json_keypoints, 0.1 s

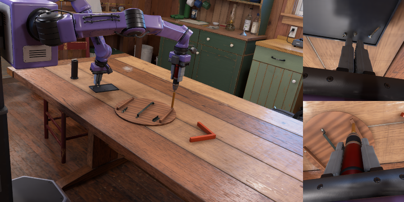R 664 -319 189, 1 0 -100, 15 -99 0, 31. L 500 147 29, 3 27 -96, -99 11 0, 8. Base. Camera -372 -1288 639, 62 68 -38, 76 -63 12
{"right": {"points": [663.2, -318.7, 309.5, 660.0, -293.7, 189.4, 667.9, -344.0, 189.5]}, "left": {"points": [497.3, 114.0, 144.2, 486.7, 148.3, 28.8, 514.1, 145.3, 28.7]}, "base": [0.0, 0.0, 0.000]}

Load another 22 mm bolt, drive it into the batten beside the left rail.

{"right": {"points": [663.3, -318.9, 305.4, 662.0, -308.9, 185.4, 665.1, -328.6, 185.4]}, "left": {"points": [497.8, 113.7, 143.9, 486.5, 148.1, 28.6, 515.1, 145.0, 28.5]}}
